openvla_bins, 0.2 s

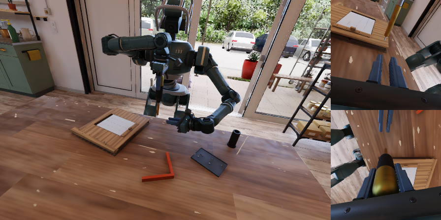R -30 -119 748, -9 86 51, -23 48 -85, 36. L 23 59 819, -83 -8 55, 51 -51 69, 15. Base. Camera 563, 8 -86 -51

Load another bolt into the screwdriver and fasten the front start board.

97 134 119 128 128 128 1 153 147 112 142 142 61 34 128 128 128
